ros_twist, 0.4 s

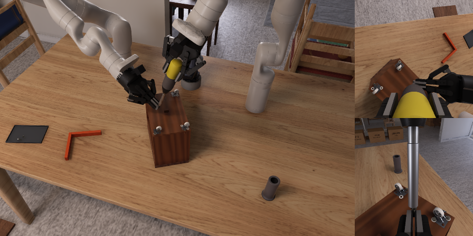R 440 -11 254, 31 85 -43, 94 -34 0, 2. L 473 75 436, 18 -39 -90, -24 -91 35, 37. Camera 1150 309 967, -67 -22 -71, -32 95 1

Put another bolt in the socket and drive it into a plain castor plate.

right_twist: {linear: {x: 0.003, y: 0.005, z: 0.018}, angular: {x: 0.00, y: 0.00, z: 0.00}}
right_gripper: {position: 0.000}
left_twist: {linear: {x: 0.000, y: 0.000, z: 0.000}, angular: {x: 0.00, y: 0.00, z: 0.00}}
left_gripper: {position: 0.025}
